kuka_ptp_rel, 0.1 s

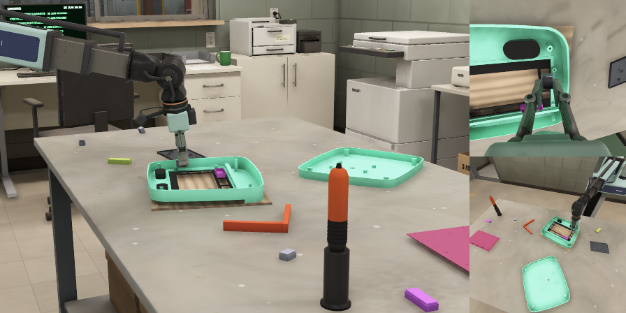R joints 23 78 75 74 9 -73 -11, 630 -213 58, 15 12 -98, 25 95 15, 19. Torso joints 675. Base. Camera 70 -1856 473, 38 89 -23, 92 -40 -1

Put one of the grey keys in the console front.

PTP_REL {A1 0.00, A2 -0.30, A3 0.4, A4 0.4, A5 0.01, A6 0.30, A7 -0.06}
GRIP(15.8)
